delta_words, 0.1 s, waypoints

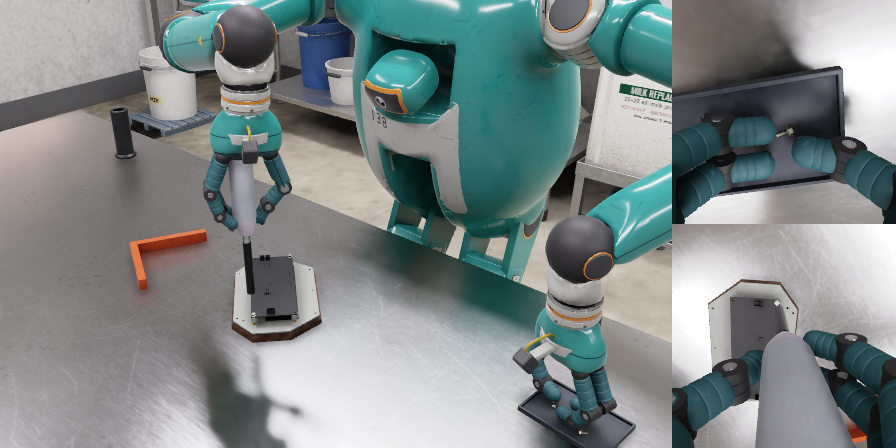R -123 419 818, -6 100 -2, -97 -6 -23, 18, tips 0 -17 143, 12 20 145, -12 16 145. L 273 602 649, 7 100 6, -49 -2 87, 9, tips 0 13 130, 12 -13 131, -12 -12 131. Base. Camera 608, 0 47 88, 100 1 0

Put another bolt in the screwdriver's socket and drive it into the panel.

R left 1 tipnear 1 tipright 1 close 15t500526486i500474489m500482493 L down 4 open 1t500500500i500500500m500500500 B500500500
